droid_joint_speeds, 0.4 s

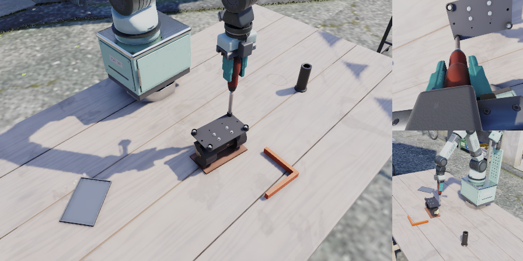R joints -7 21 -2 120 0 39 17, 397 3 259, 1 -1 -100, -20 -98 1, 34. Camera 879 -612 814, -51 49 -71, 70 71 -1

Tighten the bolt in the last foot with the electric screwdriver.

[0.00, 0.01, 0.00, 0.00, 0.00, -0.01, 0.00, 1.00]
